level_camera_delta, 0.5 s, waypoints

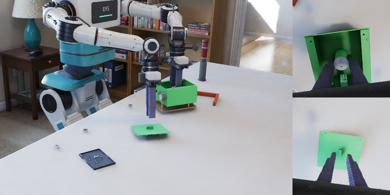R 35 539 1328, 4 99 -16, 22 -17 -96, 30. L 148 535 1602, 1 100 0, 42 -1 -91, 36. Camera 615, 1 34 94, 100 -3 0

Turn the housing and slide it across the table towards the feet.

R499499501500500500500 L459505532500434501464
